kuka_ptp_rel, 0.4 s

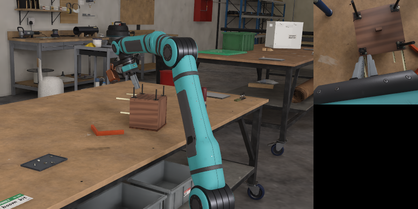R joints 28 21 75 -16 101 -45, 690 -410 191, -39 -11 -92, -28 96 0, 10. Base. Camera -501 1337 555, 51 -83 -21, -85 -53 3

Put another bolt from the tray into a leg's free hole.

PTP_REL {A1 -3.19, A2 -3.19, A3 4.52, A4 2.36, A5 -0.26, A6 -5.84}
GRIP(12.1)
